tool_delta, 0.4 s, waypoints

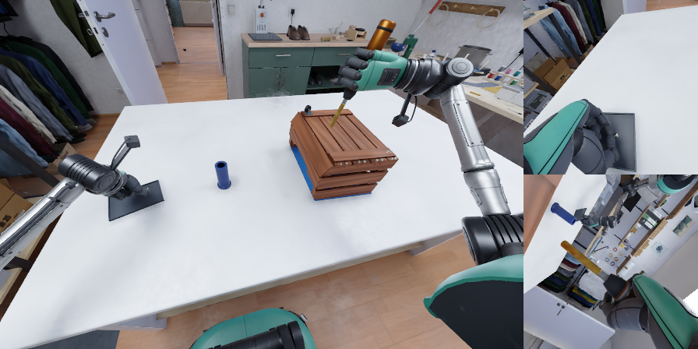R 198 142 496, -59 4 81, -81 -3 -59, 0, tips 34 64 102, 20 39 66, 5 37 66, -9 34 62, -22 32 59. L -347 459 330, 31 94 17, 84 -18 -51, 0, tips 17 -39 106, 19 -52 108, 7 -45 64, -10 -42 58, -21 -41 52. Base. Head -14 37. Camera 1242, 3 74 67, 100 -4 0

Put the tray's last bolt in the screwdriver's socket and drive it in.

R481568562494500505500t500500500i501508490m500510492r499510492l500508489 L563551513466519524500t500497498i501503498m500500500r500500500l501500500 B500500500
